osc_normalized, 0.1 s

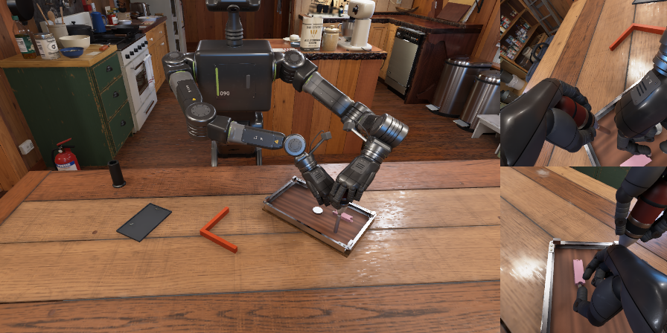R 477 305 58, -15 39 -91, 93 36 0, 4, tips 17 33 106, 18 61 108, 6 43 74, -10 40 66, -21 39 59. L 575 290 138, -4 -7 -100, -61 79 -3, 27, tips 15 -25 124, 24 -65 125, 6 -69 125, -10 -43 56, -22 -41 51. Base. Camera 1194 1 658, -84 5 -54, 5 100 0

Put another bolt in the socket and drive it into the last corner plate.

[0.002, 0.001, -0.002, 0.000, 0.000, 0.000, 0.91, 0.000, 0.000, 0.000, 0.000, 0.000, 0.000, 0.000, 0.000, 0.000, 0.000, 0.000, 0.000, 0.000, 0.000, 0.000, 0.002, 0.001, -0.002, 0.000, 0.000, 0.000, 0.75, 0.000, 0.000, 0.000, 0.000, 0.000, 0.000, 0.000, 0.000, 0.000, 0.000, 0.000, 0.000, 0.000, 0.000, 0.000, 0.000, 0.000, 0.000]
